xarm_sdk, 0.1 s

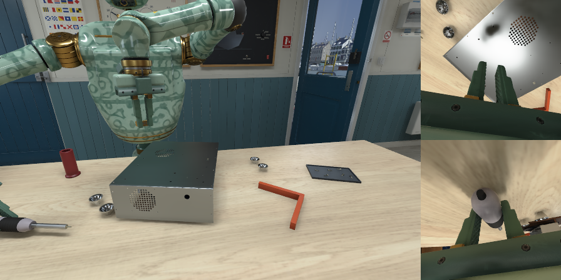R 519 -309 28, 20 61 -77, -95 31 0, 31. L 460 31 229, 0 0 -100, -32 95 0, 16. Base. Camera 992 73 364, -91 23 -35, 25 97 -1
right.set_servo_cartesian([519.1, -309.4, 28.4, 179.7, 40.0, -108.2])
right.set_gripper_position(241)
left.set_servo_cartesian([460.3, 31.1, 228.8, -179.9, 0.0, -161.1])
left.set_gripper_position(120)
base.move(0.0, 0.0, 0.0)

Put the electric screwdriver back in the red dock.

right.set_servo_cartesian([515.9, -308.1, 58.0, 177.8, 39.3, -109.7])
right.set_gripper_position(0)
left.set_servo_cartesian([459.9, 31.4, 229.0, -179.9, 0.0, -161.1])
